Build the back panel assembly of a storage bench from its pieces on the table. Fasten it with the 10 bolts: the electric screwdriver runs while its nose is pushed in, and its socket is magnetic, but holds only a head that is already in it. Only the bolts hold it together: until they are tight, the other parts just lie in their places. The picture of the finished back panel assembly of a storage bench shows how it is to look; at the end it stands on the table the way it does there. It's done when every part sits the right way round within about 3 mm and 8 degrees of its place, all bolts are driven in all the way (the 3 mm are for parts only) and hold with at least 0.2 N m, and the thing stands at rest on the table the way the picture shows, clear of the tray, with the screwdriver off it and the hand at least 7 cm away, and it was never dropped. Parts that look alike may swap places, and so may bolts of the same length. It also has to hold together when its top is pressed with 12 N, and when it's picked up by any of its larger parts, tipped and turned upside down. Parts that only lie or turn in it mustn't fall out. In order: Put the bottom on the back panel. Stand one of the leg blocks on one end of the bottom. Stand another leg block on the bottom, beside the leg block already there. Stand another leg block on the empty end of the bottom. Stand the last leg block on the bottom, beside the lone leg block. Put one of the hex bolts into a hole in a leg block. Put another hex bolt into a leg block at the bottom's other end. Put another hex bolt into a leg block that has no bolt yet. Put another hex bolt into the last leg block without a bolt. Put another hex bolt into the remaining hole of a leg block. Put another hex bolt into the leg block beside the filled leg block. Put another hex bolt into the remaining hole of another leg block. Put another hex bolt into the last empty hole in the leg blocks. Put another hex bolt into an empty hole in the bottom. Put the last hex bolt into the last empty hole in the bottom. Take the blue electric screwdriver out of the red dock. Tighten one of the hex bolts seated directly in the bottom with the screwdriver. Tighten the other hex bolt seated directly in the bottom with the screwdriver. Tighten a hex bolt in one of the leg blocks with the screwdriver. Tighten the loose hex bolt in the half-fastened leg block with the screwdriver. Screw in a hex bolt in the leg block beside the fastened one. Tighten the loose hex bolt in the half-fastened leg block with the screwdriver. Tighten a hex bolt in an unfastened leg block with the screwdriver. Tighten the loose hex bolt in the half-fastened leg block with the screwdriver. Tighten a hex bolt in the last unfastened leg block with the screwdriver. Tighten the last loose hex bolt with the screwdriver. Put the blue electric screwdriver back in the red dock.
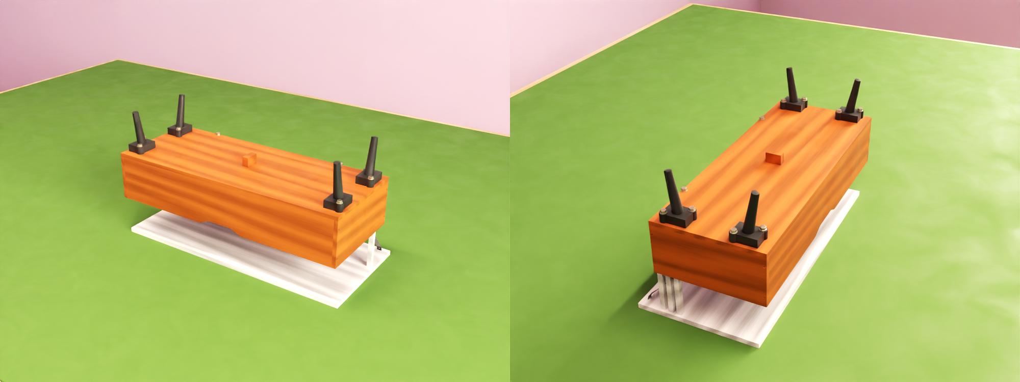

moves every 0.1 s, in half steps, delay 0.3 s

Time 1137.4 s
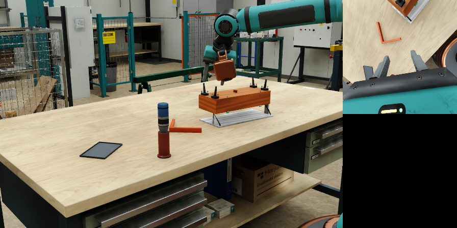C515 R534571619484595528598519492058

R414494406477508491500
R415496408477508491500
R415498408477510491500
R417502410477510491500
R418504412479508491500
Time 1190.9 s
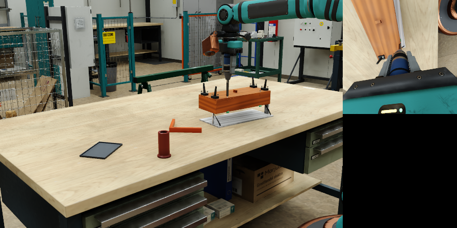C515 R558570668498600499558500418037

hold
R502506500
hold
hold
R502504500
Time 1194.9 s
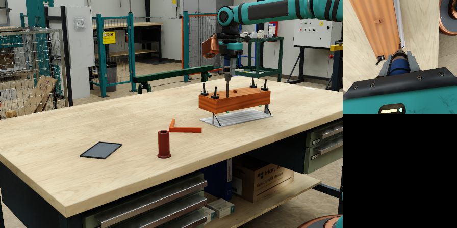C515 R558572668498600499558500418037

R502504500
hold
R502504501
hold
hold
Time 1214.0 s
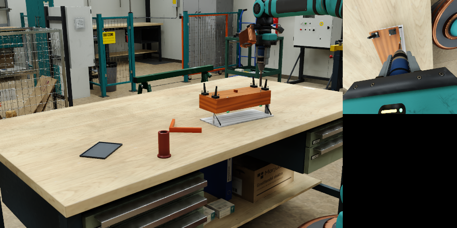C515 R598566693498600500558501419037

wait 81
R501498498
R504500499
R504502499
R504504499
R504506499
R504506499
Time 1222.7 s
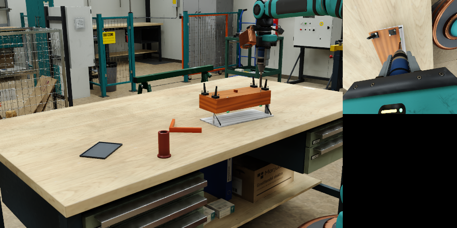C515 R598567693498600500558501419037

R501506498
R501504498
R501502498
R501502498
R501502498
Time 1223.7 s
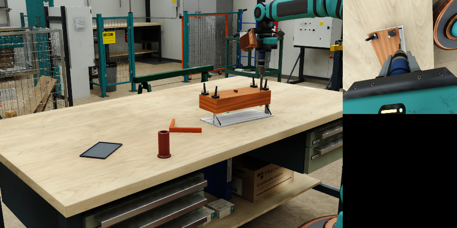C515 R598570693498600500558501419037

hold
hold
hold
hold
hold
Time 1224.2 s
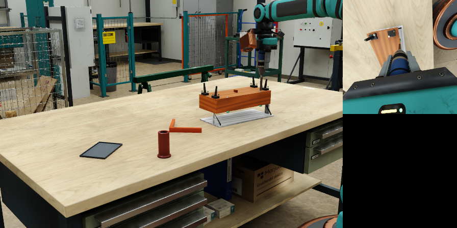C515 R598570693498600499558501419037

hold
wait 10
R500502498
R500506498
hold
R501508498
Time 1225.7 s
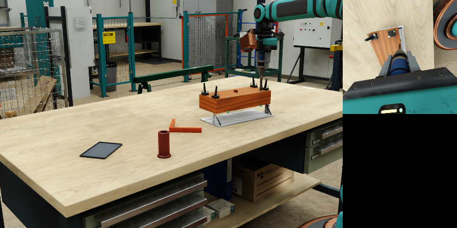C515 R598570693497600499558501419037

hold
hold
hold
hold
hold
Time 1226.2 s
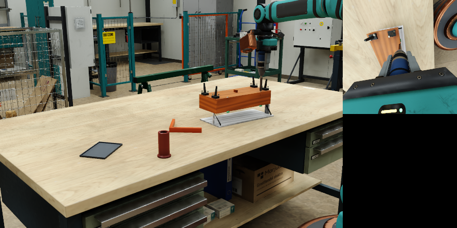C515 R598571693497600500558501419037

R500506500
hold
hold
hold
R501504498
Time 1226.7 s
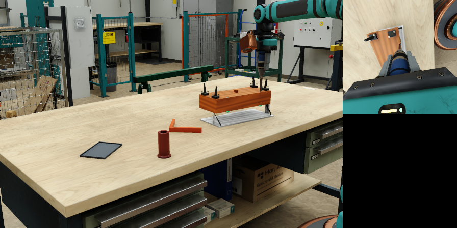C515 R598571693498600500558501419037

hold
R501506498
hold
hold
hold
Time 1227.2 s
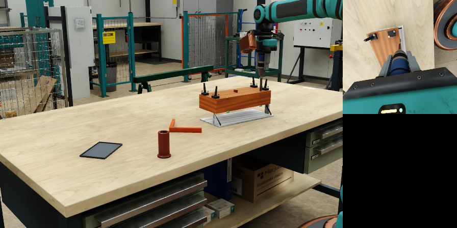C515 R598571693498600500558501419037

hold
R502506500
hold
hold
hold
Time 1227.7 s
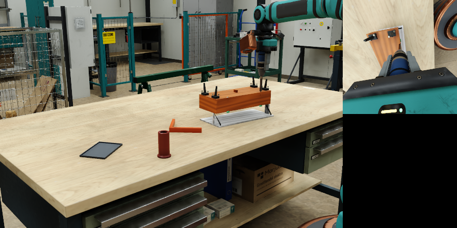C515 R598572693498600500558501419037

hold
hold
hold
R501506498
hold
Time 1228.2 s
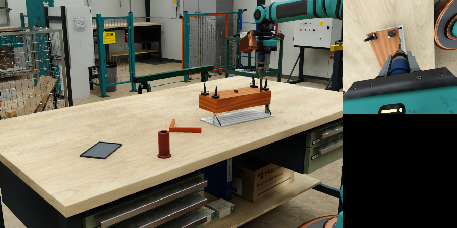C515 R598572693497600499558501419037

hold
hold
R500506500
hold
hold
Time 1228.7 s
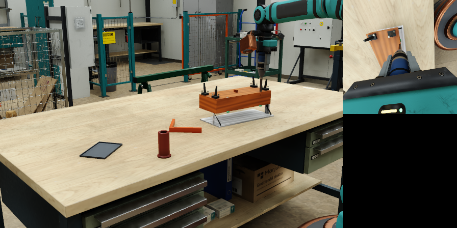C515 R598572693497600500558501419037

hold
R501506498
hold
hold
hold
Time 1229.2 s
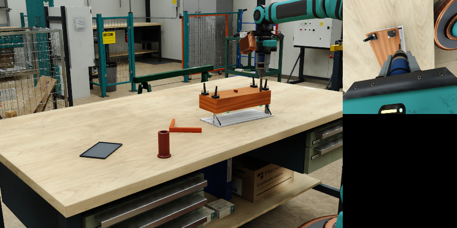C515 R598572693498600499558501419037

hold
hold
R502506500
hold
hold
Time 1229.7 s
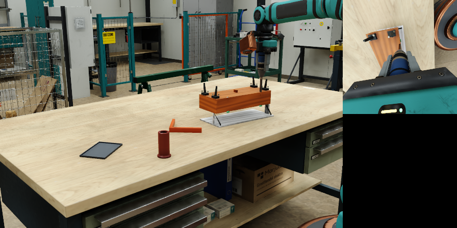C515 R598572693498600500558501419037

hold
hold
hold
hold
hold
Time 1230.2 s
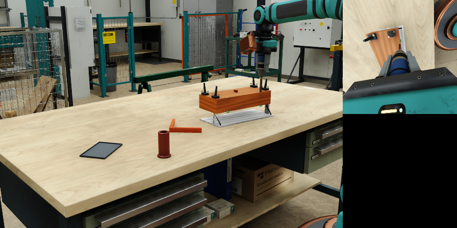C515 R598573693497600499558501419037

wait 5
R502500500
R502496501500500500500
R510496508493500506500
R517500516486500512500
R522502523480500518500
R525504525478500518500
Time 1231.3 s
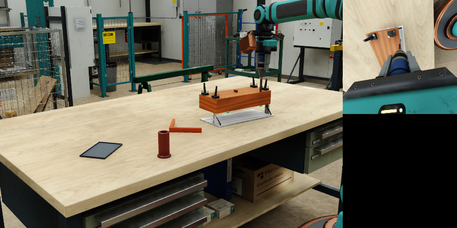C515 R598572693496600498558500419037

R523506527478500520500
R523506525480502519500
R520506524480502518500
R518506522482502517500
R514498515488500511500
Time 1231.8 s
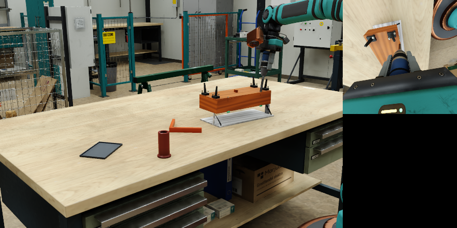C515 R603573698479595477559494420037

R508488508494500508500
R504478501
R502476500
R500482498
hold
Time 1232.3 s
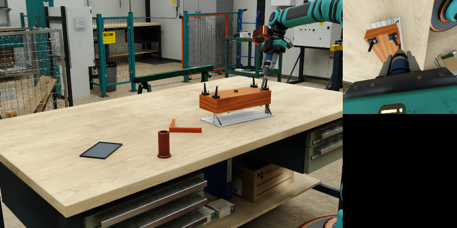C515 R606572702471590469560492420037

R500494498
hold
hold
hold
hold
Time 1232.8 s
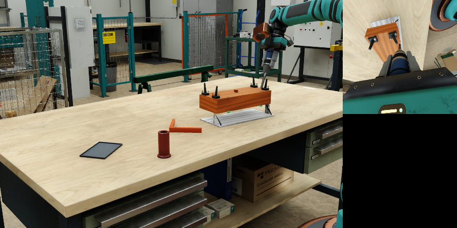C515 R606570702471590468560491420037

hold
hold
hold
hold
hold
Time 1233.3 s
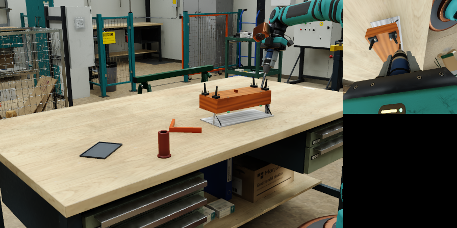C515 R606570702471590468560491420037

hold
hold
hold
hold
hold
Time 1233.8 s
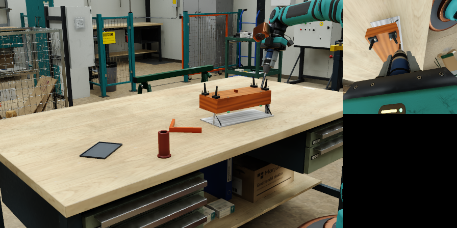C515 R606570702471590468560491420037

hold
hold
hold
hold
hold
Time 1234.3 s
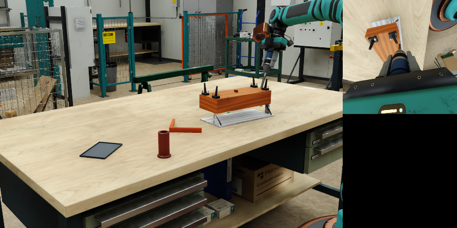C515 R606570702471590468560491420037

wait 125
R501494496
R502488493501500498500
R507482488508500492500
R510476483517500485500
R514472480526500479500
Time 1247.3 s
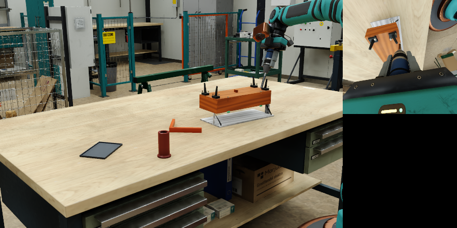C515 R606570702471590468560491420037

R516466482534500473500
R516464490536500470500
R511468501532500473500
R505480513524500480500
R500492516517500485500
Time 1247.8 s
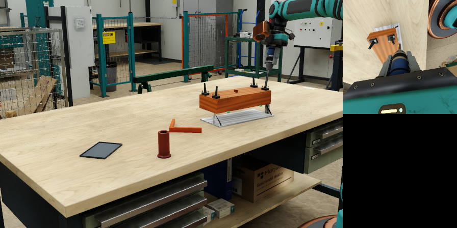C515 R609565699485598484559496419037

R497500513
R495504505
R498504500502500500500
hold
hold
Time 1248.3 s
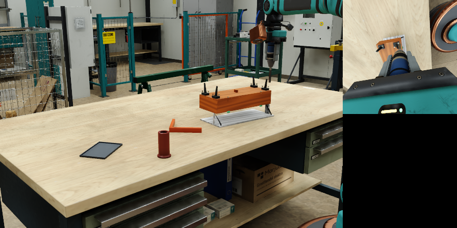C515 R610563702498600499558501419037

R500496498
hold
hold
hold
hold
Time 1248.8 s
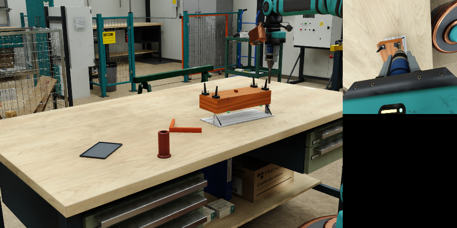C515 R609564702498600500558501419037

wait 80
R500500498
R498504499
R498508499
R498508499
R500506498
R500504500
R500504498
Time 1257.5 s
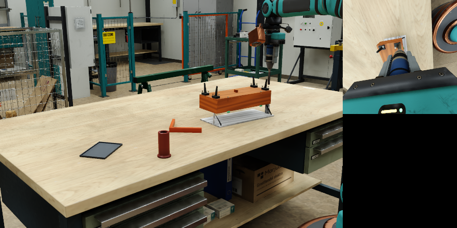C515 R609566702498600500558501419037

R500504498
R501504498
hold
R501502498
R501504498
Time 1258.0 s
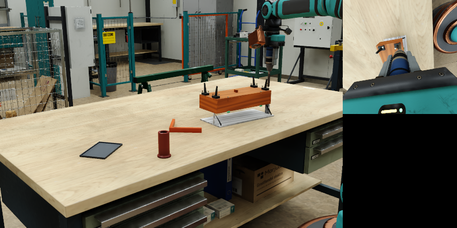C515 R609568702498600500558501419037

hold
R499502496
R501502496
R501502498
R502502500
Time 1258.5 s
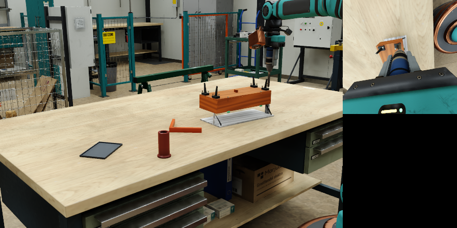C515 R609568702497600500558502419037

R500502500
hold
hold
hold
hold
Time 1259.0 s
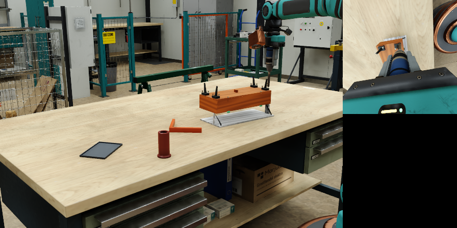C515 R609568702497600500558501419037

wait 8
R500502498
R500504498
hold
R500506498
hold
hold
hold
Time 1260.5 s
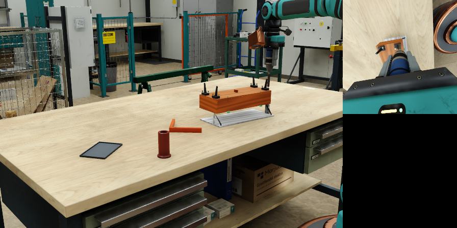C515 R609568702498600500558501419037

hold
hold
R501504498
hold
R500504498
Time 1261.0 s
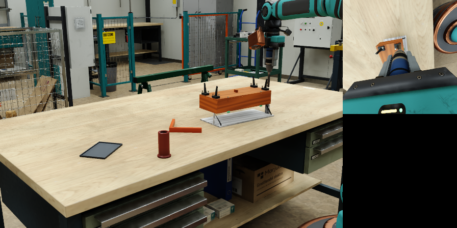C515 R609569702498600500558501419037

R500504498
hold
hold
hold
R500504498
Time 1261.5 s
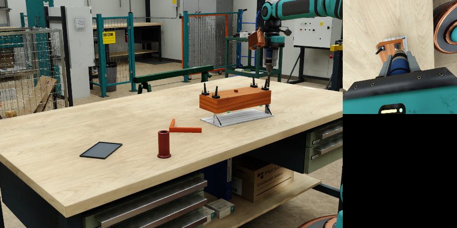C515 R609569702498600500558501419037

hold
hold
R501504498
hold
R500504498
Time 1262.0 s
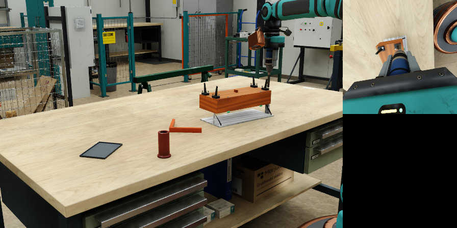C515 R609569702498600500558501419037

R500504498
hold
R501504498
R501504498
hold
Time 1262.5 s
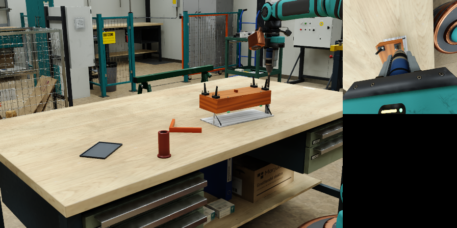C515 R609569702498600500558501419037

hold
R500504498
hold
hold
R501504498
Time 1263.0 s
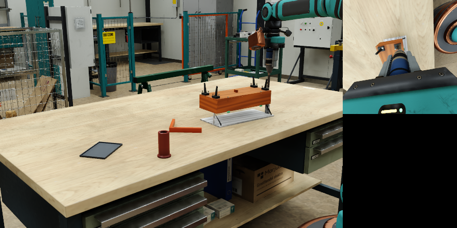C515 R609570702498600500558501419037

hold
R501504498
hold
hold
R500504498
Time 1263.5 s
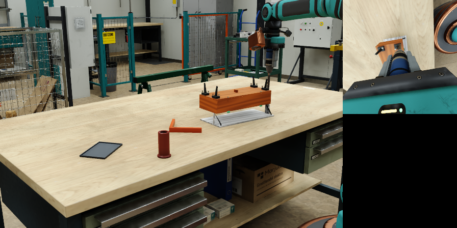C515 R609570702497600500558502419037

hold
R500506498
hold
hold
hold
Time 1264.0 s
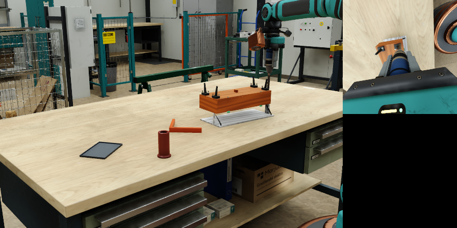C515 R609570702498600500558501419037

hold
hold
hold
hold
hold
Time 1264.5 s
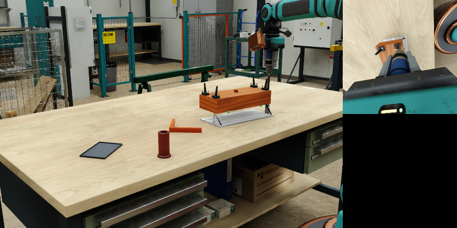C515 R609570702498600500559501419037

hold
hold
hold
hold
hold
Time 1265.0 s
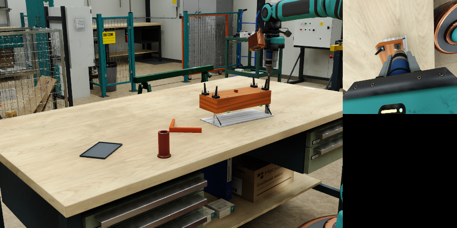C515 R609570702498600500558501419037

hold
R501502498
R502498500498500500500
R507496504495500503500
R514498513488500509500
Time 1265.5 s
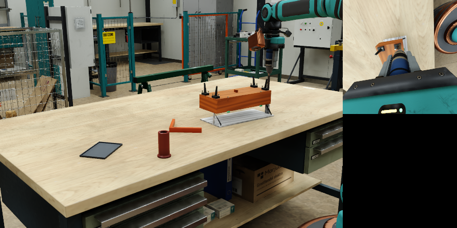C515 R609570702498600500558501419037

R519500520482500517500
R522502523478500518500
R523504525476500519500
R522504523478500518500
R522504523478500520500
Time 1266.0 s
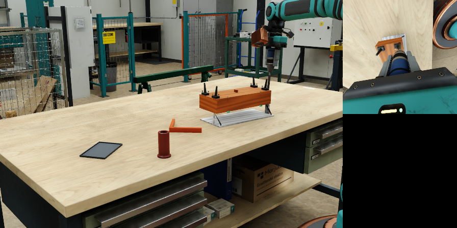C515 R611570705487598487559497419037

R519506520482502519500
R517500516485502514500
R508492508490500509500
R503482505495500505500
R502476500
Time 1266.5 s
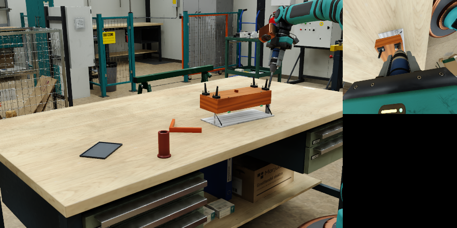C515 R616571711472591470559491420037

R501478498
hold
hold
hold
R500496498
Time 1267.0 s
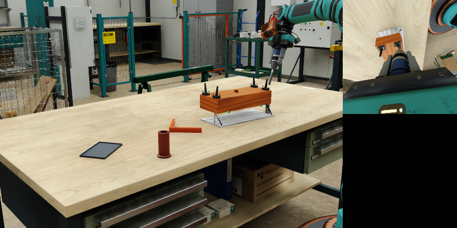C515 R617568711471590468559491420037

hold
hold
hold
hold
hold
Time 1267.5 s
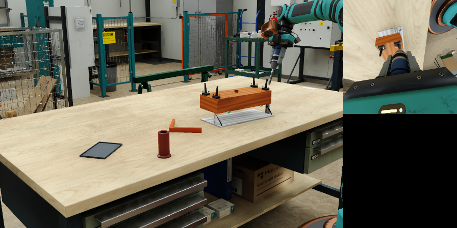C515 R617568712471590468560491420037

hold
hold
hold
hold
hold
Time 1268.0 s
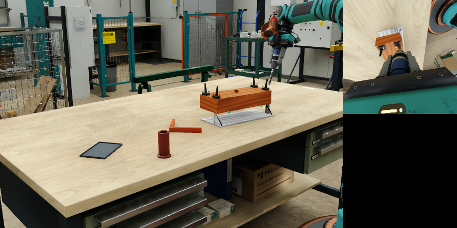C515 R617568712471590468560491420037

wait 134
R499492494
R499486490
R503474479501500498500
R505464464505500495500
R504452443512500491500
R502444425519500485500
R496436419522500482500
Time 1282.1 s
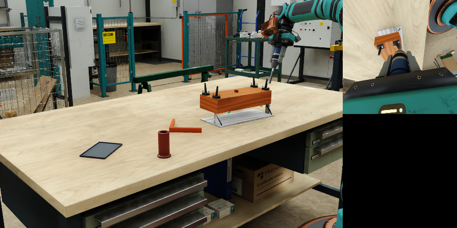C515 R617565709472591469559491420037

R488432427522500480500
R475432451520500482500
R462436481518500483500
R452446514519500485500
R445458543520500482500
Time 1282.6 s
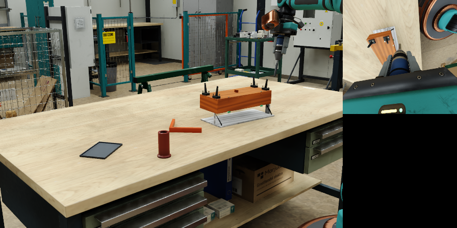C515 R615552693484597484558496419037

R446474557519500485500
R455488557515500488500
R470504543
R484516527
R495534512
